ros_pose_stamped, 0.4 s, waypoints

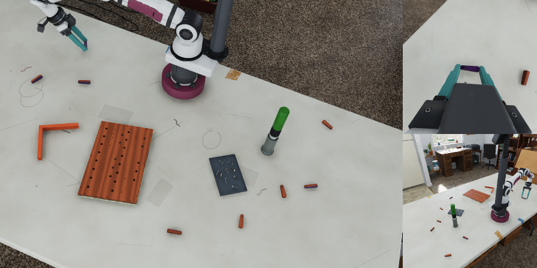R 20 -426 38, -23 48 -85, 85 52 7, 46. Camera 1062 356 1255, -56 -13 -82, -37 92 11
pose: {position: {x: 0.0204, y: -0.4258, z: 0.0385}, orientation: {x: -0.461, y: -0.844, z: -0.160, w: 0.222}}
gripper: {position: 0.0460}

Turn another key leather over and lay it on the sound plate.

pose: {position: {x: 0.0256, y: -0.4115, z: 0.0553}, orientation: {x: -0.370, y: -0.914, z: -0.165, w: 0.018}}
gripper: {position: 0.0364}
